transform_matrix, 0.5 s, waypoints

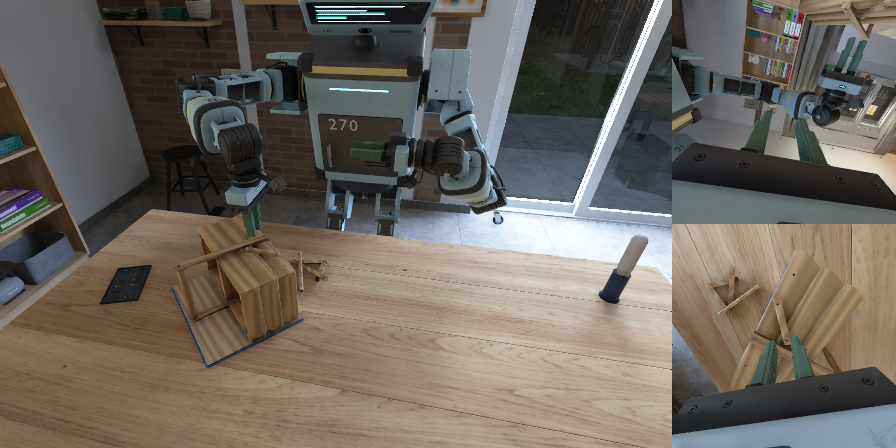R 558 -175 998, 0 1 -100, 100 -2 0, 20. L 404 40 1150, -1 -100 0, 100 -1 0, 34. Base. Camera 1213 162 1468, -82 -18 -54, -21 98 0
right matrix: 0.015 1.000 -0.004 0.558 1.000 -0.015 0.006 -0.175 0.006 -0.005 -1.000 0.998; gripper: 0.020
left matrix: 0.001 1.000 -0.008 0.404 0.004 -0.008 -1.000 0.040 -1.000 0.001 -0.004 1.150; gripper: 0.034
base: 0.000 0.000 0.000

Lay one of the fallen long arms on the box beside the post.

right matrix: -0.547 0.837 -0.012 0.546 0.837 0.547 -0.015 -0.165 -0.006 -0.018 -1.000 0.995
left matrix: -0.001 1.000 -0.008 0.404 0.005 -0.008 -1.000 0.040 -1.000 -0.001 -0.005 1.150
